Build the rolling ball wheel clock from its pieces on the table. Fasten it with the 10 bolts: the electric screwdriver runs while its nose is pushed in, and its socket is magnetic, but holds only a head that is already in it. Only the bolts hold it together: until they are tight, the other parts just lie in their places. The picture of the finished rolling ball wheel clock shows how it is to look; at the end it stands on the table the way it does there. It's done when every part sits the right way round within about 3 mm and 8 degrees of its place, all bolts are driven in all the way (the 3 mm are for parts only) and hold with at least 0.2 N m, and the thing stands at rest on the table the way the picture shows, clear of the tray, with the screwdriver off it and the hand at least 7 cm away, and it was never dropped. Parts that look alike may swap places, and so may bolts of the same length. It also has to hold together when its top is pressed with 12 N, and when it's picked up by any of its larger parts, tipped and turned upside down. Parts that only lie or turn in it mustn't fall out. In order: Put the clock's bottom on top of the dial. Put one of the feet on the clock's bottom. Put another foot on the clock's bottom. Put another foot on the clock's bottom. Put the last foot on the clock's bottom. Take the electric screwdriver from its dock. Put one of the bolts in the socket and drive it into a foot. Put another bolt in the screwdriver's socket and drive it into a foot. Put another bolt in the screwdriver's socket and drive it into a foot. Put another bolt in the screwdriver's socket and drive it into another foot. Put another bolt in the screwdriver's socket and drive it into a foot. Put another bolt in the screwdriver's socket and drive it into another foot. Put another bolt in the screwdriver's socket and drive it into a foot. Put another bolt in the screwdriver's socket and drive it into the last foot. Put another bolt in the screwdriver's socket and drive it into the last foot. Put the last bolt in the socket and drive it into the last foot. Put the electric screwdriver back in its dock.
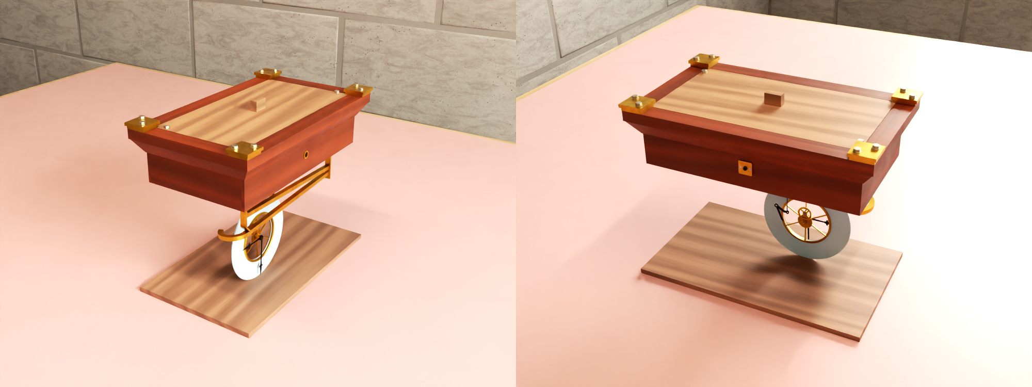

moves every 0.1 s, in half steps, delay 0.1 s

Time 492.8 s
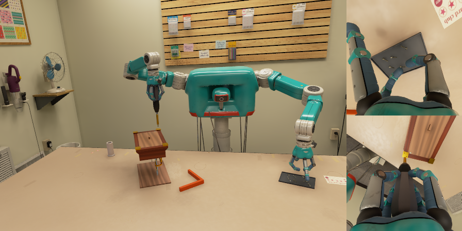C516 R471567580500600500406500535025t500481622i520500622m500519623r482500623e432533638 L640651509501600500597499477012t500513611i596500609m500488611r404500609e678575567

Rt501524485i465497475m505466476r530497479
R503494497t501524485i465497475m505466476r530497479
R507496490502500501500t501525485i466497475m505466476r530497479
R507500484t501525485i466497476m505466477r530497480
R508504482503500499500t501525485i466497476m505466476r530497479
R507504488t501524485i465497475m505466476r530497479
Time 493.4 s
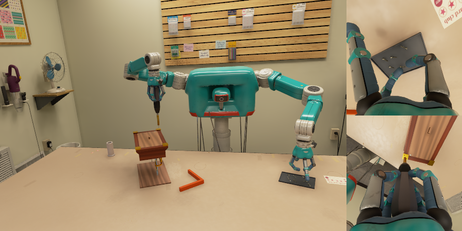C516 R473569577501600502406500535025t500481622i520500622m500519623r482500623e433534634 L640651509501600500597499477012t500513611i596500609m500488611r404500609e678575567

R504502495t501524485i465497475m505466476r530497479
Rt501525485i466497475m505466476r530497479
Rt501525485i466497476m505466477r530497480
Rt501525485i466497476m505466476r530497479
Rt501524485i465497475m505466476r530497479
Rt501524485i465497475m505466476r530497479
Rt501525485i466497475m505466476r530497479
